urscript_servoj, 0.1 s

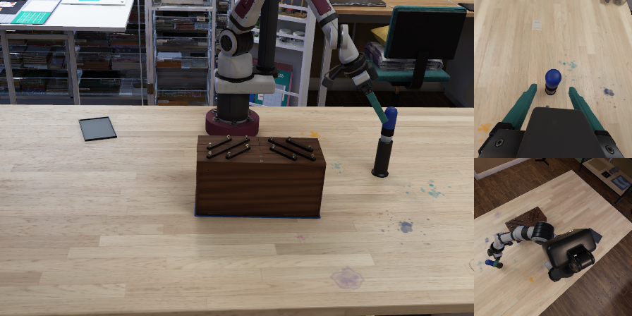R joints -41 20 114 44 34 -95, 281 370 188, 6 56 -82, 100 -10 1, 67. Camera 1669 -161 808, -87 9 -48, 8 100 4
servoj([-0.7153, 0.3502, 1.9901, 0.7638, 0.5968, -1.6609])
rq_move(42)

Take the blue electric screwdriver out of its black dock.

servoj([-0.7327, 0.3858, 1.9778, 0.8040, 0.5692, -1.6771])
rq_move(97)
